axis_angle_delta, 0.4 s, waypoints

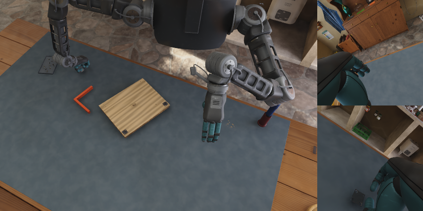R -7 -618 27, -1 1 -100, -91 43 1, 6, tips 18 32 106, 18 63 108, 7 43 74, -10 40 66. L 517 73 416, 0 0 -100, -100 0 0, 96, tips 15 12 123, 21 -106 124, 4 -106 125, -13 -107 122. Base. Camera 944 -47 1172, -54 -6 -84, -11 99 0

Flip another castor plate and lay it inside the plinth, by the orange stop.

right position: 0.1 -0.4 -1.3; rotation: -0.24 -0.56 0.80 1.0; gripper: 0.0; thumb: 0.1 1.6 -0.8; index: 0.3 -1.5 -0.7; middle: 0.0 0.0 -0.4; ring: 0.0 0.0 -0.4
base: 0.0 0.0 0.0
